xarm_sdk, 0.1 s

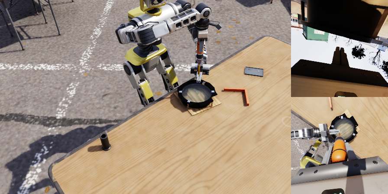R 419 10 338, 0 0 -100, 77 -64 0, 36. L 415 18 104, 64 -76 -11, 77 64 -1, 2. Base. Camera 1278 -940 1188, -61 40 -68, 61 79 -8
right.set_servo_cartesian([418.8, 10.3, 337.6, 180.0, 0.1, 50.6])
right.set_gripper_position(280)
left.set_servo_cartesian([414.5, 18.0, 104.0, -175.5, 83.9, 134.3])
left.set_gripper_position(14)
base.move(0.0, 0.0, 0.0)

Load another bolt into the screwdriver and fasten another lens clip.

right.set_servo_cartesian([418.8, 10.3, 334.6, 180.0, 0.1, 50.6])
right.set_gripper_position(203)
left.set_servo_cartesian([414.3, 17.9, 104.1, -175.7, 84.0, 134.1])
left.set_gripper_position(0)
